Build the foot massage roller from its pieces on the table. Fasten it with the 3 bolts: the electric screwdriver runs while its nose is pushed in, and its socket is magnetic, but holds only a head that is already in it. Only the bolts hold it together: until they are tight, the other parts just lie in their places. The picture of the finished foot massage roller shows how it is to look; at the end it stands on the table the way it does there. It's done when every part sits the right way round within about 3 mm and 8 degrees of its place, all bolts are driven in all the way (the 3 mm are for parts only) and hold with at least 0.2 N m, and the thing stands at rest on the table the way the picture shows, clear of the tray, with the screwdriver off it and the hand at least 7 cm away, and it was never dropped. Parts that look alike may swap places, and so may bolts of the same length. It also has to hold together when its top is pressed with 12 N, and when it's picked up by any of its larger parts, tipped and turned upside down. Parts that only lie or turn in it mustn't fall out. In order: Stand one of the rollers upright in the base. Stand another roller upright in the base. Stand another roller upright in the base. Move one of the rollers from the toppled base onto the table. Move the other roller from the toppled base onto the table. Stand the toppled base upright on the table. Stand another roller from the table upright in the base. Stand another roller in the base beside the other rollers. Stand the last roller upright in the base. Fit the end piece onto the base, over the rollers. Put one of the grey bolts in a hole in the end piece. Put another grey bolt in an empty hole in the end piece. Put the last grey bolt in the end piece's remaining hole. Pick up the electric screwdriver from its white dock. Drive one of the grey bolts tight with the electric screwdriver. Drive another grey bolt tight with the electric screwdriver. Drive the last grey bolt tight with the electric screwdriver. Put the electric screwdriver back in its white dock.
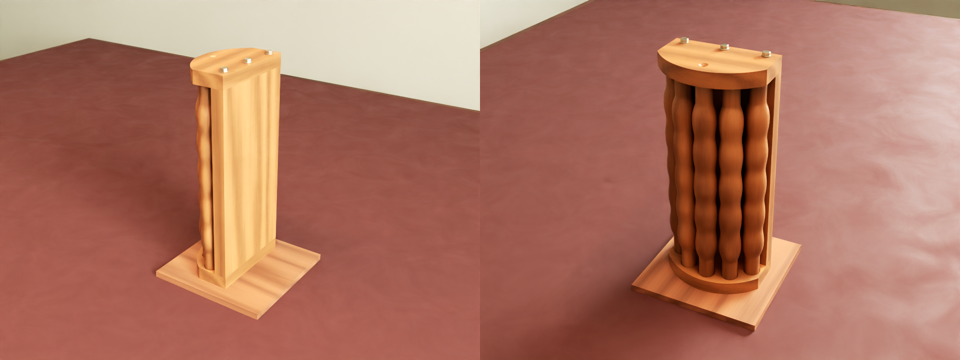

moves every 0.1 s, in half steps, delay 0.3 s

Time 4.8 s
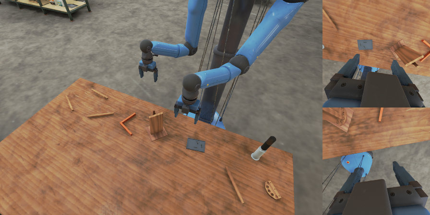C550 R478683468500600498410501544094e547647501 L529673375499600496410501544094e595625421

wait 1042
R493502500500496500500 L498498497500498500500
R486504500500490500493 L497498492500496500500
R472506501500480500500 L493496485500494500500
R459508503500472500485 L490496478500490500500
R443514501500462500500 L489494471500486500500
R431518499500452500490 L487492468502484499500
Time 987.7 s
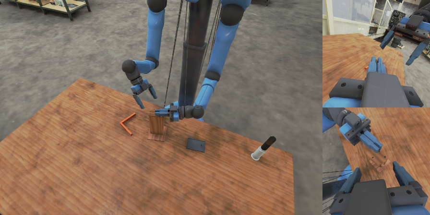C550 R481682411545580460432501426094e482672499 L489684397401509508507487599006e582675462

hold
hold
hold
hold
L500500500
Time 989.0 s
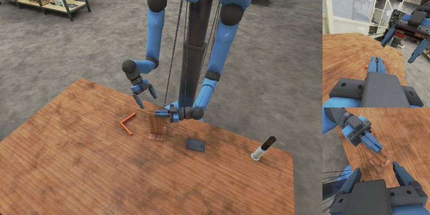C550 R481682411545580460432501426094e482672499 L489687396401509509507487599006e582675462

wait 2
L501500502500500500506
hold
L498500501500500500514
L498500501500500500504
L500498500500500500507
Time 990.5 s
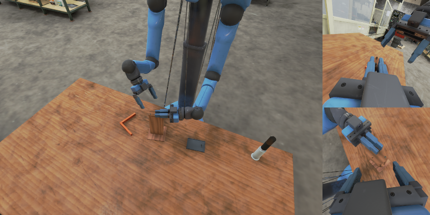C550 R481682411545580460432501426094e482672499 L489686397401509509507488599013e582675462

L507488500
hold
hold
hold
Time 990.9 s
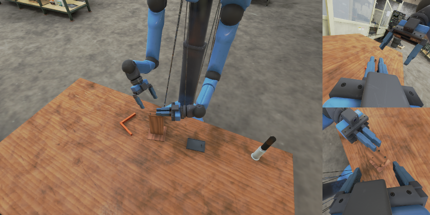C550 R481681411545580460432501426094e482672499 L492681396401509508507488599013e583675463

hold
hold
hold
hold
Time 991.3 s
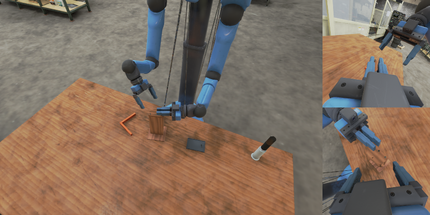C550 R481682411545580460432501426094e482672499 L492681396401509508507487599013e583675463

hold
hold
hold
hold
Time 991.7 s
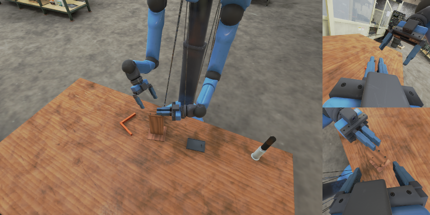C550 R481681411545580460432501426094e482672499 L492681396401509508507487599013e583675463

hold
hold
hold
hold
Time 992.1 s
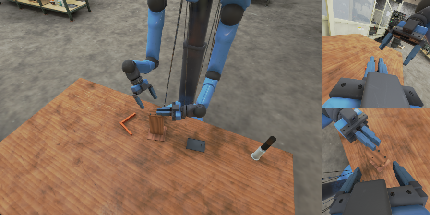C550 R481682411545580460432501426094e482672499 L492681396401509508507487599013e583675463

hold
hold
hold
hold
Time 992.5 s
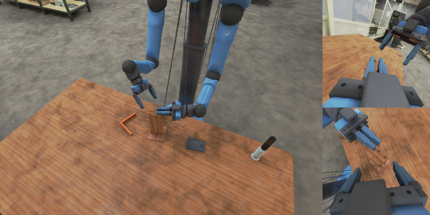C550 R481682411545580460432501426094e482672499 L492681396401509508507487599013e583675463

hold
hold
hold
hold
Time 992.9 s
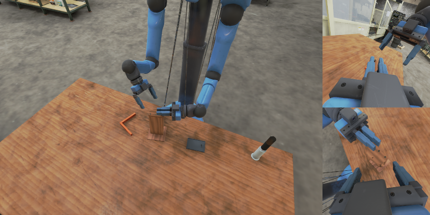C550 R481682411545580460432501426094e482672499 L492681396401509508507487599013e583675463

hold
hold
hold
hold
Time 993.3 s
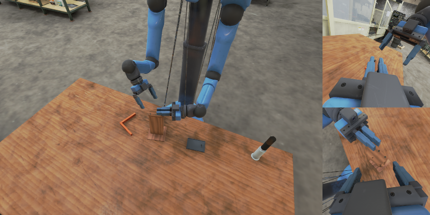C550 R481682411545580460432501426094e482672499 L492681396401509508507487599013e583675463

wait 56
L503498498499502498500
L510496494498504494500
L524494485497508488500
L535494477494512480500
L552506469492518469500
L566524463489526460500
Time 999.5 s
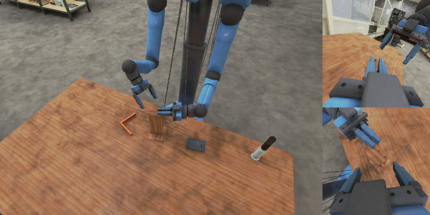C550 R481681411545580460432501426094e482672499 L493681395401512510509488599013e583675462

L577546461485530455500
L582566465483534454500
L584580475481536455500
L584586482478538457500
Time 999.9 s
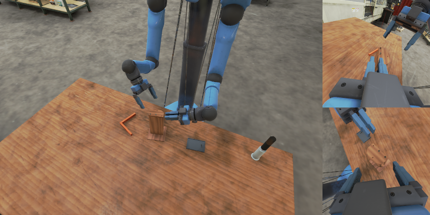C550 R481681411545580460432501426094e482672499 L506684388410538523521491597013e582672451

L581588486474544459500
L581584489472546463500
L576576489470548464500
L573566492468550468500
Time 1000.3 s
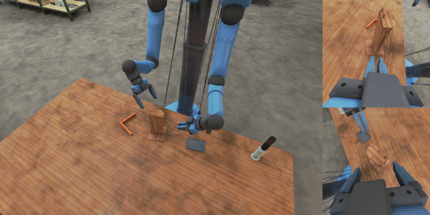C550 R481682411545580460432501426094e482672499 L526705382441571538548494587013e580666436

L568556492467552474500
L564552492466554477500
L560546493465554479500
L556542495463554483500
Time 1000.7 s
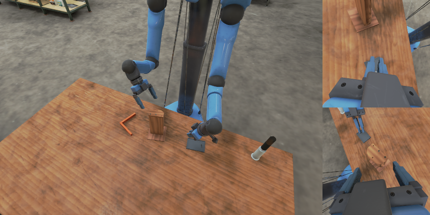C550 R481682411545580460432501426094e482672499 L543719381474590536576496565013e579665435

L548538493465552489500
L542534495467548493500
L533526496472542494500
L522520498479534497500
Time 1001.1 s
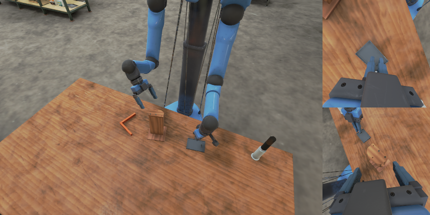C550 R481682411545580460432501426094e482672499 L556728379498599517595497530013e580669444

L513514499485522498500
L509510499488514500500
L504506500
hold
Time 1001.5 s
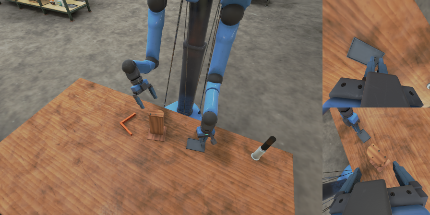C550 R481681411545580460432501426094e482672499 L562732378503600501600497506013e582672451

L500500500500500500500
hold
hold
hold
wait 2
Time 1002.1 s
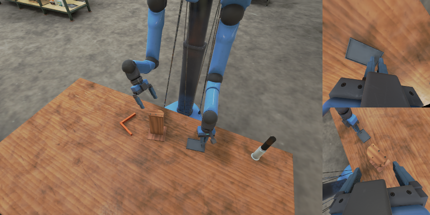C550 R481682411545580460432501426094e482672499 L562734378503600498600497502013e583673454

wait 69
L500502500
L498508501500502500500
L497518499
L493528497500504500500
L492530495
L496524498
L497516499
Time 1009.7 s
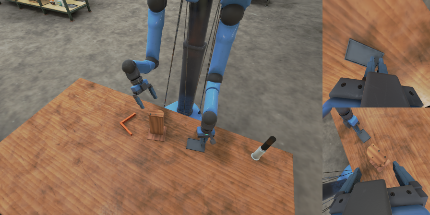C550 R481681411545580460432501426094e482672499 L562736378503600498600497501013e583673453

L498510501
L500504500
hold
L500502500500502500487
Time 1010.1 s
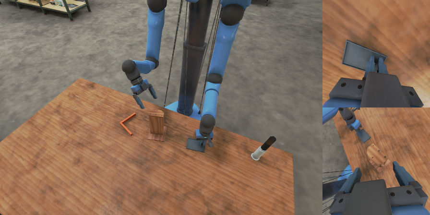C550 R481682411545580460432501426094e482672499 L561742377503600498600497499013e582673452

hold
hold
hold
hold
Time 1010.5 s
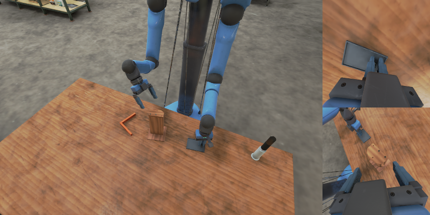C550 R481681411545580460432501426094e482672499 L561742377503600498600497498013e582673452

hold
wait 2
L501496502
L501486502
L501478502
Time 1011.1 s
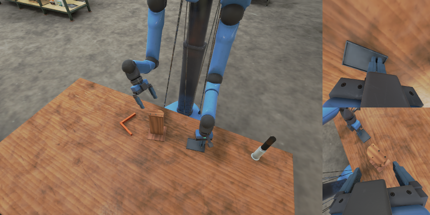C550 R481681411545580460432501426094e482672499 L561742377503600498600497498006e582673452

L500474500
L500480500
L500490500
hold
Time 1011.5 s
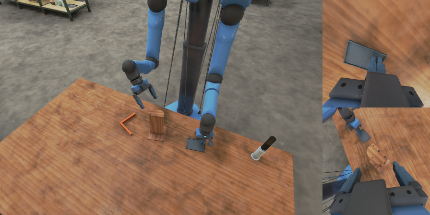C550 R481682411545580460432501426094e482672499 L561739378503600498600497498006e583673453

hold
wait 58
R501500502500502500500 L500498500500498500500
R505496504498504501500 L494494499502496499500
R511492510497510499500 L489488498504492500500
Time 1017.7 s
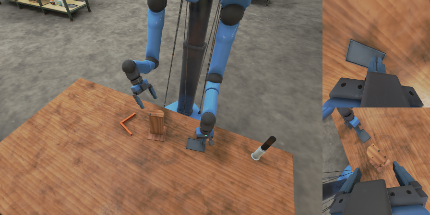C550 R481682411545580460432501426094e482672499 L561737378503600498600497498006e583673453

R521488518497518495500 L480480498510484501500
R531484526494526494500 L471472499514476503500
R539478532492532495500 L458462498519468504500
R543474534492536495500 L450456499524460508500
